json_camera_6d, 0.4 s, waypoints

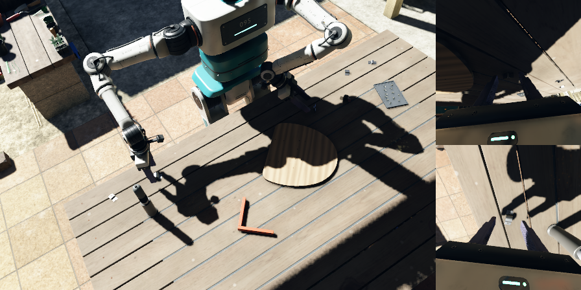R -270 112 1490, 13 57 81, 14 80 -59, 71. L 398 -185 1604, 74 47 48, 16 -82 55, 59. Base. Camera 1287, -12 -57 -81
{"right": {"position": [-0.270, 0.112, 1.490], "rotation": [0.983, -0.184, -0.022, 0.136, 0.798, -0.587], "gripper": 0.071}, "left": {"position": [0.398, -0.185, 1.604], "rotation": [-0.647, 0.331, 0.687, 0.162, -0.820, 0.549], "gripper": 0.059}, "base": [0.000, 0.000, 0.000]}

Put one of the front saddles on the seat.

{"right": {"position": [-0.270, 0.112, 1.490], "rotation": [0.983, -0.185, -0.021, 0.137, 0.798, -0.587], "gripper": 0.071}, "left": {"position": [0.400, -0.183, 1.605], "rotation": [-0.649, 0.329, 0.686, 0.162, -0.821, 0.547], "gripper": 0.039}, "base": [0.000, 0.000, 0.000]}
